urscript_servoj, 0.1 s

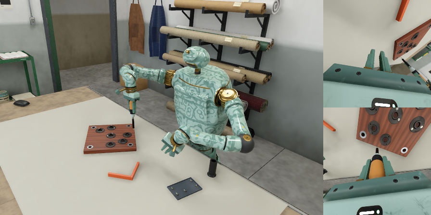R joints 113 51 -87 115 138 -111 101, 469 -197 211, 1 10 -99, 0 -99 -10, 31. L joints 71 52 -64 111 118 -78 96, 482 131 99, -1 -62 -78, 41 -71 56, 15. Torso joints 224. Base. Camera 1249 939 863, -61 -68 -42, -75 66 4
servoj([1.9644, 0.8834, -1.5174, 2.0036, 2.4053, -1.9412, 1.7668]) # right
rq_move(183) # right
servoj([1.2355, 0.9128, -1.1100, 1.9341, 2.0652, -1.3618, 1.6687]) # left
rq_move(221) # left
set_torso([0.224])
set_base([0.000, 0.000, 0.0000])

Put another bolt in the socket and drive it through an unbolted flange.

servoj([1.9644, 0.9199, -1.5621, 2.0110, 2.3793, -1.9979, 1.7581]) # right
rq_move(254) # right
servoj([1.2521, 0.9344, -1.0893, 1.8836, 2.0770, -1.5354, 1.2688]) # left
